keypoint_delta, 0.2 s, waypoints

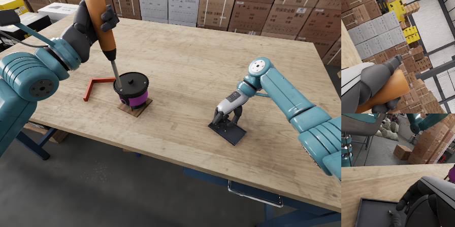R 194 492 346, 1 96 -29, -97 -6 -23, 2, tips 17 35 106, 18 60 108, 7 44 74. L -95 125 385, 93 -33 18, 15 -12 -98, 0, tips 65 -96 78, 20 -28 80, 4 -26 67. Base. Head 0 50. Camera 502, 0 77 64, 100 0 0

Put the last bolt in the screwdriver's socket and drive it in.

R499504497496500499504500501t500500501i500500500m500500500 L500499500501501499501501499t500501502i501499490m500496492
